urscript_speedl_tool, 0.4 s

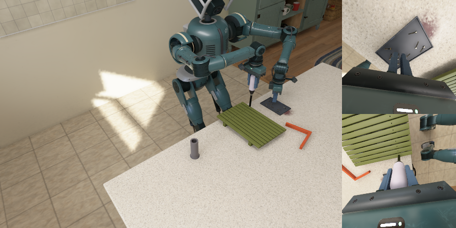R 375 816 1189, 0 100 -1, -56 1 83, 33. L 532 967 1238, 0 100 0, -31 0 -95, 9. Base. Camera 1010, -5 64 77, 100 9 0

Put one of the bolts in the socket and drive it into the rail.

speedl(in_tool([0.008, 0.001, 0.000, 0.00, 0.00, 0.00]), a=5) # right
rq_move(255) # right
speedl(in_tool([0.000, 0.000, 0.000, 0.00, 0.00, 0.00]), a=5) # left
rq_move(233) # left
set_base([0.000, 0.000, 0.000])
